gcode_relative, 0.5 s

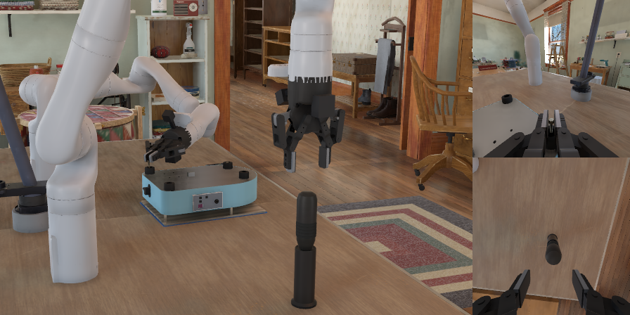R 442 -606 278, 0 0 -100, 99 14 0, 62. L 319 101 131, -70 -70 -15, -71 71 0, 8. Camera -65 -1671 565, 32 92 -24, 94 -33 1

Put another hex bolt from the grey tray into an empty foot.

T1 G91 G1 X0.1 Y0.1 Z0.0
T2 G91 G1 X1.5 Y0.9 Z-7.3 A0.0 B0.0 C0.0 S5.6
